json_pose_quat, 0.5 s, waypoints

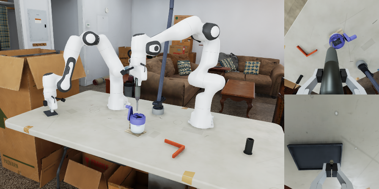R 455 -696 37, 0 2 -100, 47 88 2, 2. L 444 18 350, 0 1 -100, -68 -73 0, 33. Camera 1617 576 662, -87 -39 -28, -42 91 4
{"right": {"position": [0.455, -0.696, 0.037], "rotation": [0.001, -0.242, -0.970, -0.009], "gripper": 0.002}, "left": {"position": [0.444, 0.018, 0.350], "rotation": [0.004, -0.930, 0.368, 0.003], "gripper": 0.033}}

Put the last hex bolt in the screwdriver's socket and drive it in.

{"right": {"position": [0.458, -0.651, 0.123], "rotation": [0.046, -0.333, -0.933, -0.125], "gripper": 0.000}, "left": {"position": [0.444, 0.018, 0.351], "rotation": [0.001, -0.930, 0.366, 0.006], "gripper": 0.020}}
